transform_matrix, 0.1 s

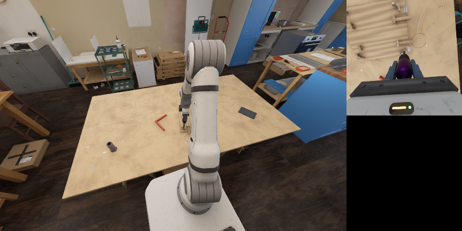R 513 -140 171, -1 -4 -100, -94 33 0, 35. Base. Head -19 48. Camera -2 125 824, 64 -21 -74, -32 -95 0
matrix: -0.327 -0.945 -0.009 0.513 -0.944 0.328 -0.039 -0.140 0.040 -0.004 -0.999 0.171; gripper: 0.035
base: 0.000 0.000 0.000
head: -0.324 0.836

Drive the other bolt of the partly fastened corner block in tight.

matrix: -0.328 -0.945 -0.008 0.513 -0.944 0.328 -0.040 -0.140 0.040 -0.005 -0.999 0.167; gripper: 0.000
base: 0.000 0.000 0.001
head: -0.321 0.836
